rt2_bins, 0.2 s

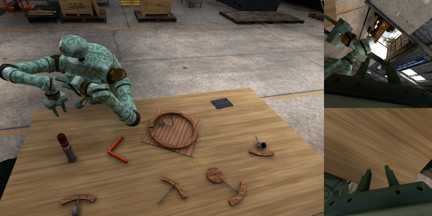R 465 3 870, 0 -1 -100, 95 -31 0, 38. L 500 143 1146, 0 -100 0, 37 0 93, 44. Base. Camera 1027 772 1631, -72 -19 -66, -30 95 6

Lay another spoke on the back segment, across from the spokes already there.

0 128 128 128 128 128 128 166 128 128 128 128 128 128 154 141 111 121
